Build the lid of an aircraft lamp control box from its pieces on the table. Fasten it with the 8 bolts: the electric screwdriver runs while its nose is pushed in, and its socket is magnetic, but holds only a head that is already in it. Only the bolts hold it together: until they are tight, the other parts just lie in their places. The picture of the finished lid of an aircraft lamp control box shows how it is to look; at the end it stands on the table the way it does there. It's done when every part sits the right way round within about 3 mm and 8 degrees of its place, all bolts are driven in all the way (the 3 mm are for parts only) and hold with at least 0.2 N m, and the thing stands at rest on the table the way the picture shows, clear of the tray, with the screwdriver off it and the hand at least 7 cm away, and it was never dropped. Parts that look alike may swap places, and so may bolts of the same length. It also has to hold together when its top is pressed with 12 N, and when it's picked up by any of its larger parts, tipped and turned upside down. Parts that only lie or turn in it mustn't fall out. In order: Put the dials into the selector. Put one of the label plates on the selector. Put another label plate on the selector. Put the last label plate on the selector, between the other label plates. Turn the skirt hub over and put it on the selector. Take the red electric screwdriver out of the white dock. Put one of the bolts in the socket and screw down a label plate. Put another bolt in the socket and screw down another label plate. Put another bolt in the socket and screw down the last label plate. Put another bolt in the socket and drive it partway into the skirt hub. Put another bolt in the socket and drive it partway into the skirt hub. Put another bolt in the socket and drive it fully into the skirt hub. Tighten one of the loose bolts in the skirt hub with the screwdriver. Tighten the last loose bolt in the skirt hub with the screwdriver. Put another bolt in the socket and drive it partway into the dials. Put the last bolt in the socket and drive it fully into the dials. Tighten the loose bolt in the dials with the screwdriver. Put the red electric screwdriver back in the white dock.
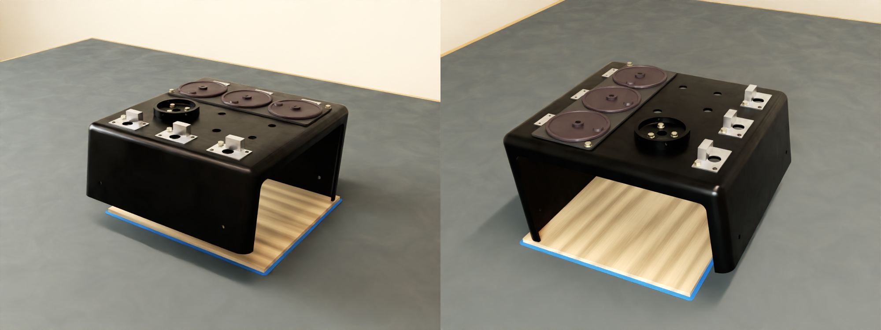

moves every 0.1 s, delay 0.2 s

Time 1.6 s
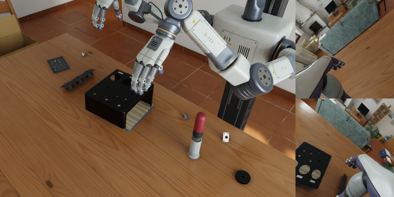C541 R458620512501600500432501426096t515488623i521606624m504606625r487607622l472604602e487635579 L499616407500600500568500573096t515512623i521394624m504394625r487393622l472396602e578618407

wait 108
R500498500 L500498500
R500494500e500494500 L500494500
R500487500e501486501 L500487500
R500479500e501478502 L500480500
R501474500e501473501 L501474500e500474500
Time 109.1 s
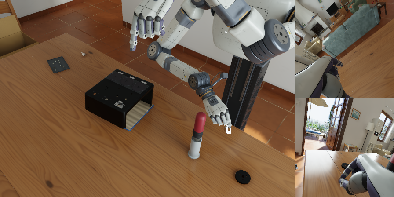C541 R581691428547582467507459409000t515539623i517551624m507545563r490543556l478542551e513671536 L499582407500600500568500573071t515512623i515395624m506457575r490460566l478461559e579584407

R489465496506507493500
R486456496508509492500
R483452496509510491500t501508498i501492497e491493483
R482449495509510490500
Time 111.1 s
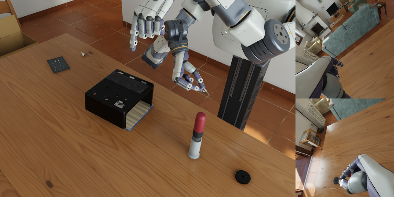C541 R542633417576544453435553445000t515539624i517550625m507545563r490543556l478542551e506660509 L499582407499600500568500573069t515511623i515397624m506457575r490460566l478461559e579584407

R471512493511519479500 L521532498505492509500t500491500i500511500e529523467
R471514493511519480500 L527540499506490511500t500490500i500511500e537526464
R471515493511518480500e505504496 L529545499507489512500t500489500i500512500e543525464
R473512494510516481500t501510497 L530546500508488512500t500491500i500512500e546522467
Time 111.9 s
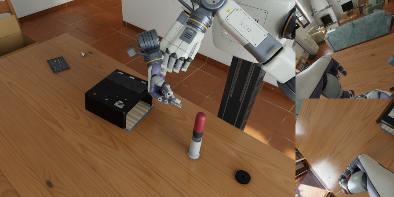C541 R518642411564522426463593496000t515540624i517551625m507545563r490543556l478542551e511664507 L515610407472596510548504588026t515485625i515431626m506457575r490460566l478461559e603602385

L523537500506491509500t500496499i501507499m500500499
R499500500 L516526500504494506500t501487496i502516495m500500497r500499498l501500498
L509516500502496504500t500497500i499500500m499500500r500499500l501500500
L504508500i499494501m500500501
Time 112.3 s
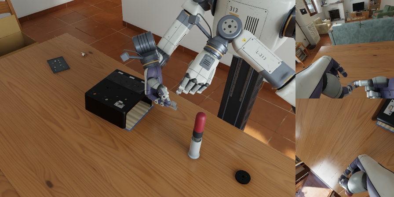C541 R515643410561521423469595501000t515540624i517551625m507545563r490543556l478542551e510662508 L525627407456588515534502594012t515474625i515436626m506457574r490460566l478461559e618619381

R500500500 Lr500500501
hold
hold
hold
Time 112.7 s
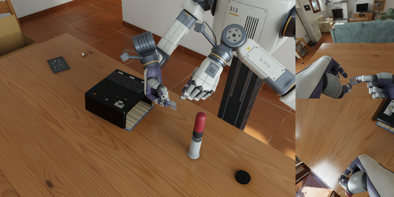C541 R515643409561521423469595501000t515540624i517551625m507545563r490543556l478542551e509662508 L528631407452586514531501595008t515470625i515437625m506456574r490459566l479461559e622623381

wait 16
L499501500499500499500
L497504501496500499500
L493508503491500498500
L491513506486500496500e483494504
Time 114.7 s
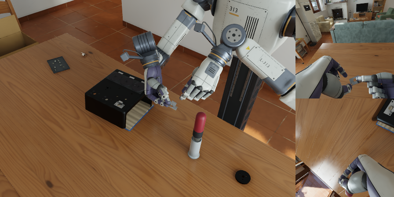C541 R515643409561521423469595501000t515540624i517551625m507545563r490543556l478542551e509662508 L528631407452587514531501595009t515471625i515436625m506456574r490460566l479461559e621623381

L489516506484500495500
L489517505484500495500
L491516503489500497500
L493513502493500498500
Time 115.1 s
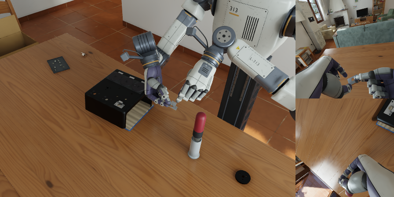C541 R515643409561521423469595501000t515540624i517551625m507545563r490543556l478542551e510662508 L524636409457590499531516594009t515471625i515436625m506456574r490460566l479461559e615621383

L496510500
L497507500
L498505500
L498503500
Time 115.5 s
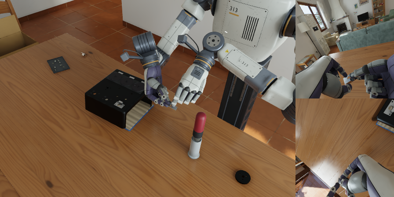C541 R515643409561521423469595501000t515540624i517551625m507545563r490543556l478542551e510662508 L521641409460591489532525591009t515471625i515436625m506456574r490460566l479461559e611622385

L499502500
hold
L500501500
Lt500497500i500501500
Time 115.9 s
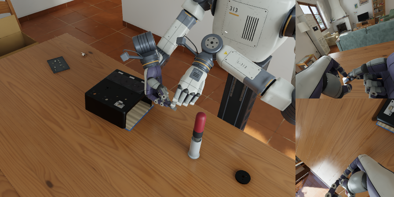C541 R515643409561521423469595501000t515540624i517551625m507545563r490543556l478542551e510662508 L521643409460591489532526591009t515471625i515436625m506456574r490460566l479461559e611623385

Lt500496499i500502499
Lt501491498i501507498m500500498r500500498l500500499
Lt501488496i502511497m500500497r500500497l500500497
Rt502509496 Lm500500497
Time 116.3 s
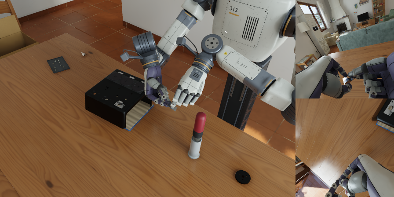C541 R515643409561521424469595501000t515540624i517551625m507545563r490543556l478542551e510662508 L521643409460591489532525591007t515469625i515436625m506456574r490460566l479461559e611623385

Lm500500497r500500497l501500497
Lt500492498i501511497m500500497r500500497
Lm500500497l501499498
Lm500500497r500500497l500500498
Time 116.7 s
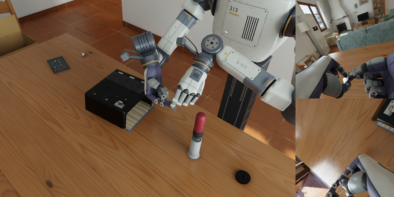C541 R515643410561521423469595501000t515539624i517551625m507545563r490543556l478542551e510662508 L521643409460591489532525591003t516464623i516437625m507456571r490460563l479461556e611623385

Lm500500497l500500498
Lm500500497r500499497l500500498
Lm500500497l500499498
Lm500500497r500499498
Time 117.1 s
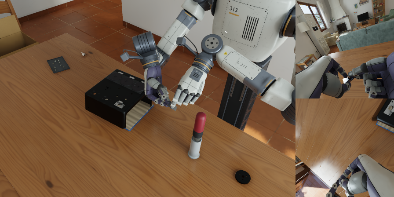C541 R515643409561521424469595501000t515539623i517550625m507545563r490543556l478542551e510662508 L521643409460591489532525591003t516465624i515437625m507456567r490460559l479460554e611623385

Lr500499498l500499499
Lm500499498l500499499
Lr499499499
Lr499498499
Rt501508498i501492497
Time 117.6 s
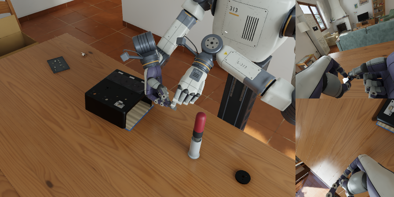C541 R515643409561521424469595501000t515539623i517550625m507545563r490543556l478542551e510662508 L521643409460591489532525591003t516465624i515437625m507455563r490458556l478459551e611623385

Rt501503499i501497499
Rt500499500i500501500
Rt500497500i500503500
Rt500496500i499505500
Rt500496500 Li502511496
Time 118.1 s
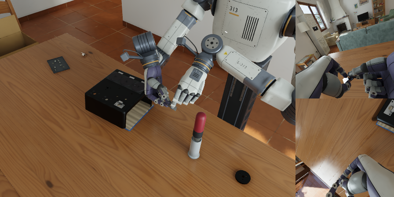C541 R515643409561521424469595501000t515538624i517551625m507545563r490543556l478542551e510662508 L521643409460591489532525591003t515465624i515437625m507455563r490457556l478458551e611623385

Rt500499500
Rt500499500i499504500m500500503r500500503l500499501
Ri499504500m500499506r500499504l501498505
R498499503i500504501m500499504r500496505l500498504
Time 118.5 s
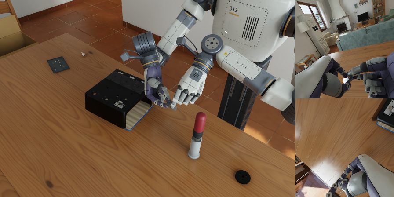C541 R515643409561521423469595501001t515534624i516556625m507545563r490543556l478542551e510662508 L521643409460591489532525591003t515465624i515437625m507455563r490457556l478458551e611623385

R496498506t500499501i500503501m500499506r500498505l501499506
R491497512m500499505r500500504
R486495517m500500505r500501503l501500504
R485495518r500500502l500500502
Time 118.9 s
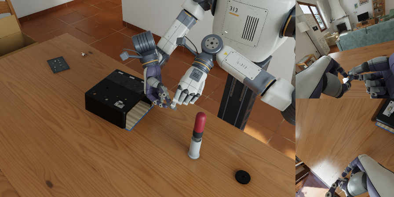C541 R514643411561521423469595501003t515534624i516560626m507544569r490540561l478539555e509662508 L521643409460591489532525591004t515465624i516437625m507455563r490457556l478458551e611623385

R487496516m499500502r500500502
R493498510r500499501
Rm500500501
Rr500500501
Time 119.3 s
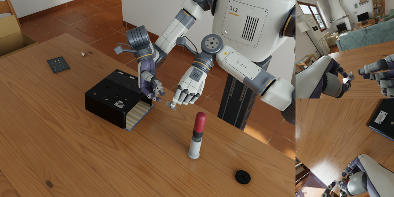C541 R509641417561520423469595501004t515533625i516561626m506544574r490541565l479539559e507662513 L521643409460591489532525591004t515465624i516437625m507455563r490457556l478458551e611623385

hold
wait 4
Lt501492498
hold
hold
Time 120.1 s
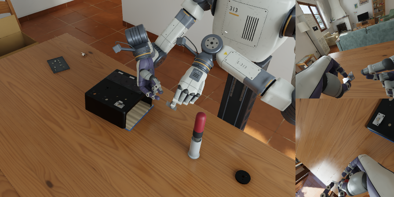C541 R508641418561521423469595501004t515533625i516561626m506544575r490541566l479539559e506662514 L521643409460591489532525591004t515465624i516437625m507455563r490457556l478458551e611623385

hold
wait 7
B500497500
B500489500
B500478500
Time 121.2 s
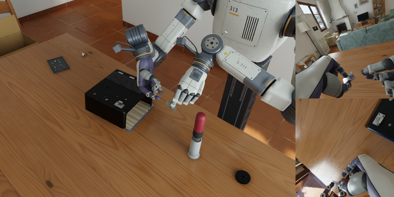C541 R508641418561521423469595501004t515533625i516561626m506544575r490541566l479539559e506662514 L521643409460591489532525591004t516465624i516438625m507455563r490457556l478458551e611623385

Lt500492497 B500467500
B500457500
B500449500
B500442500
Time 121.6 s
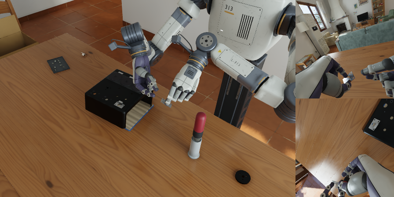C541 R502640423561521424469595501004t515533625i516561626m506544575r490541566l479539559e500662519 L515643414460591489532525591004t516465624i516438625m507455563r490457556l478458551e605623391

Lt500492498 B500437500
B500434500
B500432500
B500433500
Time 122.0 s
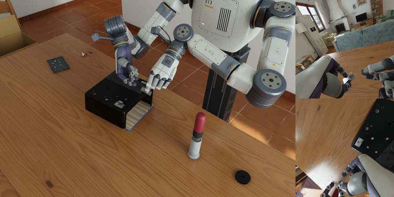C541 R484640440561521423469595501004t515533625i516561626m506544575r490541566l479539559e482661536 L497643431460591489532525591004t516465623i516438625m507455563r490457556l478458551e587623407

B500435500
B500440500
B500446500
B500453500
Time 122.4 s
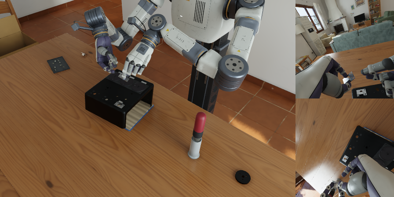C541 R462641460561520423469595501004t515533625i516561626m506544575r490541566l479539559e461661555 L475643451460591489532525591004t516466624i516438625m507455563r490457556l478458551e565623427

B500462500
B500471500
B500481501
hold
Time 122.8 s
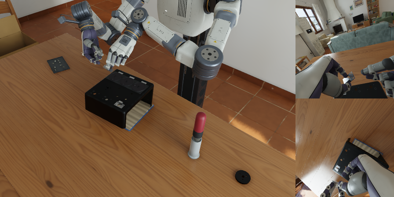C541 R447641474561520423469595501004t515533625i516561626m506544575r490541566l479539559e445662569 L459643465460591489532526591004t516466624i516438625m507455563r490457556l478458551e550623441

hold
hold
hold
hold
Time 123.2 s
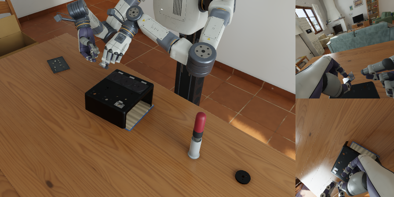C541 R444641477561520424469595501004t515533625i516561626m506544575r490541566l479539559e442662572 L456643468460591489532525591004t516466624i516438625m507455563r490457556l478458551e547623444

hold
hold
hold
hold
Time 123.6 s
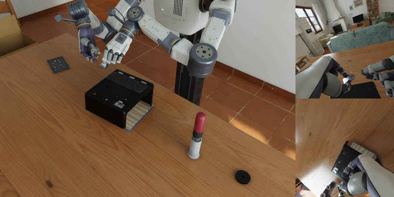C541 R444641477561520424469595501004t515533625i516561626m506544575r490541566l479539559e442662572 L457643468460591489532525591004t516466624i516438625m507455563r490457556l478458551e547623444

hold
hold
hold
hold
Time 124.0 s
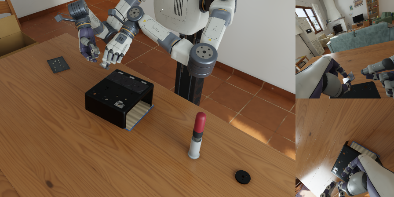C541 R444641477561521424469595501004t515533625i516561626m506544575r490541566l479539559e442661572 L457643468460591489532525591004t516466624i516438625m507455563r490457556l478458551e547623444

hold
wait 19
R499500502500499501500 L500502498500501498500
R498499504499496503500e492496507 L499506495499503495500
R495498509498492507500e483490516 L498513490499505490500t499492498
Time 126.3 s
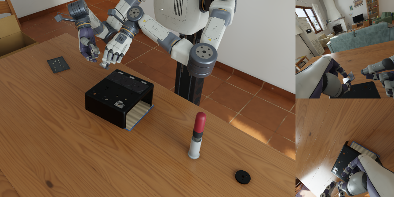C541 R444641477561521424469595501004t515533625i516561626m506544575r490541566l479539559e442662572 L457643468460591489532525591004t516466624i516438625m507455563r490457556l478458551e547623444

R492498514497487511500 L497520485498508484500
R489497520496483514500 L496525481497511480500
R487496523495480516500 L496528480497512478500
R486495524495478518500 L497528482497511481500t501491497
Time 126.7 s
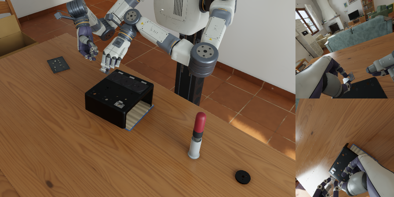C541 R442640481567525430461592495004t515533625i516561626m506544575r490541566l479539559e437658577 L457648464472595490541522588004t515466624i516438625m507455563r490457556l478458551e547622443

R487495525495477519500 L497527486498508485500i500502500
R501500498500502498500 L500498501500499501500
hold
Lt501496499i500503499
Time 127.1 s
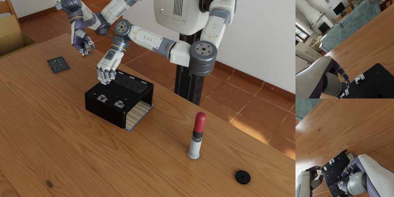C541 R438639491577538450444579474004t515533625i516561626m506544575r490541566l479539559e431654585 L456660456497599488559511580000t515459622i517446622m507455562r490457556l478458551e546621443

hold
hold
L499500501
hold
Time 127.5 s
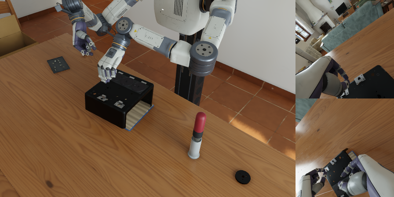C541 R439639488575533443449584481004t515533625i516561626m506544575r490541566l479539559e433655583 L457657458492599489555514582000t515458622i517446623m507455562r490457556l478458551e547621443

hold
hold
hold
hold
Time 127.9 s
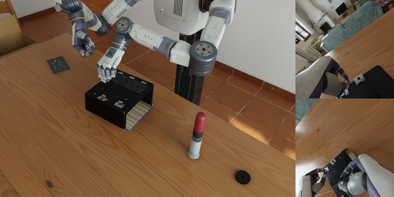C541 R439639488575533443449584481004t515533625i516561626m506544575r490541566l479539559e433655583 L456657458492599489555514582000t515458622i517446623m507455562r490457556l478458551e546621443

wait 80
R500500501500500501500 L500501500
R499500503500498502500 L498508501499500501500t500504501i499496501m500500502r500501502l500501501
R497499506499495504500 L495517503498500502500t500517503i499484503m500501507r500503506l500501503
R494498511498490508500 L492524504497500502500t500526502i499476502m499500507r500502508l501503506
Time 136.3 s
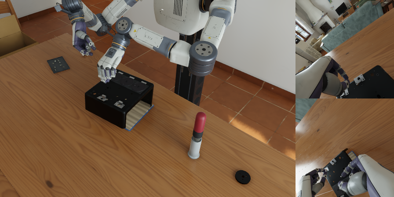C541 R439639488575533443448583481004t515533625i516561626m506544575r490541566l479539559e433655583 L456657458492599489555514582000t515458622i517446623m507455562r490457556l478458551e546621443

R492497516497485512500 L490526504496500502500t500523501i499479501m499501509r500501507l501502507e493510506
R490496521495481516500e484482523 L492522503496500502500
R488495524495479518500 L495514502r500500502
R488494526494478519500 L498507501
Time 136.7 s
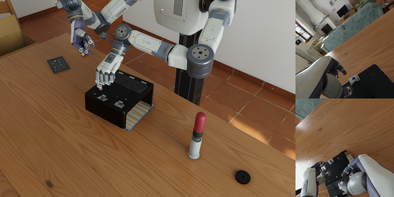C541 R437639493578540452443577472004t515533625i516561626m506544575r490541566l479539559e430653586 L453665459489598485555518582025t515480624i515425625m506456570r490459563l479461557e545625445

R489495526495477519500 Lr500501501
R490496525495477519500
R489495525495477519500 L500500500
R490495525494477519500
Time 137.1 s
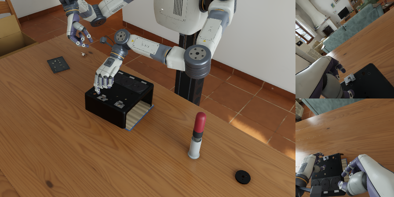C541 R433638504577557472438558448004t515533625i516561626m506544575r490541566l479539559e425647595 L452669460488598483555521581032t515486624i515420625m506457574r490459565l479461559e544627446

R490495526494477519500
R490495526495477519500
R490495526495478519500
R491496527495478519500
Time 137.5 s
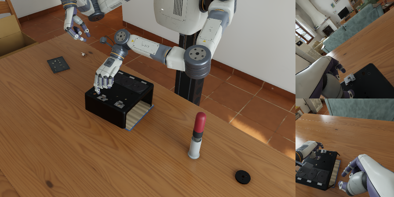C541 R428637515565575490446537424004t515533625i516561626m506544575r490541566l479539559e423642603 L452669460488598483555521581032t515486624i515420625m506457574r490460566l479461559e544627446

R491496528495477519500
R491496527495477518500
R491496527494478518500
R491496527494478519500
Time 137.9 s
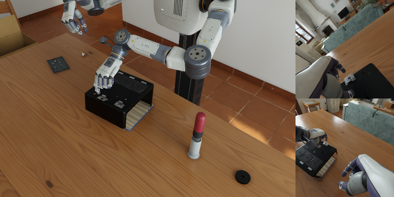C541 R423636527544590501465518408004t515533625i516561626m506544575r490541566l479539559e422638612 L452669460488598483555521581032t515486624i515420625m506457574r490460566l479461559e544627446

R491497527495478519500
R493497525496479517500
R494498522496482514500
R495498515497487510500
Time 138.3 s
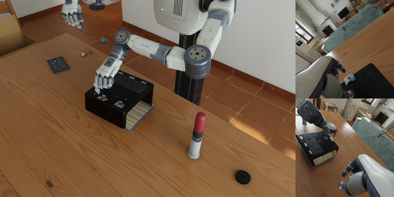C541 R418634538518598503493504400004t515533625i516561626m506544575r490541566l479539559e424636623 L452669460488598483555521581032t515486624i515420625m506457574r490460566l479461559e544627446

R496499509498492507500
R498500504
hold
hold
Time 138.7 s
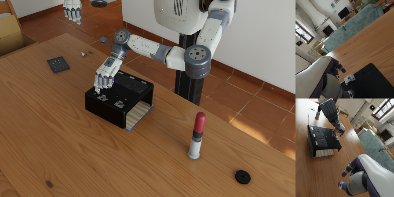C541 R415634544501600500512500401004t515533625i516561626m506544575r490541566l479539559e426635629 L452669460488598483555521581032t515486624i515420625m506457574r490460566l479461559e544627446

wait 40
Lt500495500i500504500
L500503496t500488500i500512500
L500506493499500500500t500488500
L500509491t500490500i500511500
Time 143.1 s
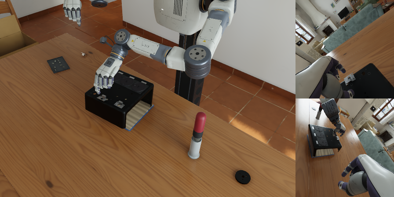C541 R415634545501600500512500401004t515533625i516561626m506544575r490541566l479539559e427635630 L452669460488598483555521581029t515484624i515422625m506457574r490460566l479461559e544627446

L500510492t500500499i500502500
L500510495t500496499i500506499m500500499r500499498l500499499
L500508498t500491498i501510498m500500497r500500497l501500497
L499506500i501511497l501500497
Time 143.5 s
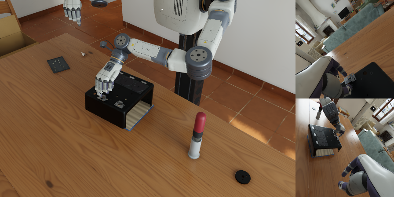C541 R415634545501600500512500401004t515533625i516561626m506544575r490541566l479539559e427635630 L452673456488598482555521581014t515474624i515433625m506457574r490460566l479461559e545628446

L499504500t501492499m500500497r500500497l501499497
Lt501495499i501505499m500500497r500500497l501500498
Lm500500497l500500498
Lt500496499m500500497r500500497l500500498
